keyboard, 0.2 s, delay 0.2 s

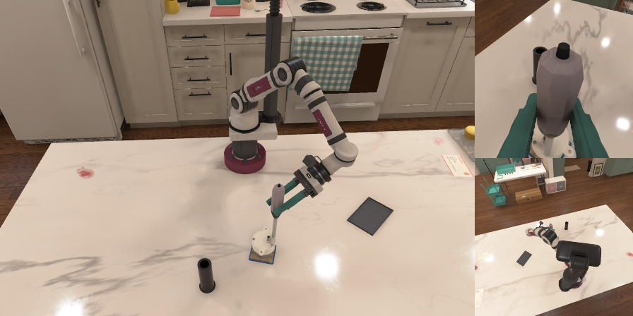R 89 754 686, -80 51 -32, -37 -1 93, 32. Camera 964, -1 64 77, 100 2 0

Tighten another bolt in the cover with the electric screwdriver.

> d1 f1 w2 x31
